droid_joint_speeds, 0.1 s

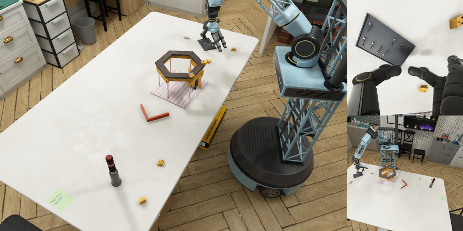R joints 21 51 -30 101 36 41 143, 544 -450 56, -4 3 -100, -83 56 5, 14, tips 0 -21 157, 30 111 168, 0 16 159, -30 113 166. Torso joints 505. Base. Camera 581 1306 1154, 9 -67 -73, -99 -13 0

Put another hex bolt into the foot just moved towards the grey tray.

[0.03, 0.20, -0.28, -0.30, 0.27, 0.34, 0.93, 0.93, 0.000, 0.000, 0.000, 0.000, 0.000, 0.000, 0.000, -0.018, 0.000, 0.000, 0.000, 0.000, 0.000, 0.000, 0.000, 0.00]
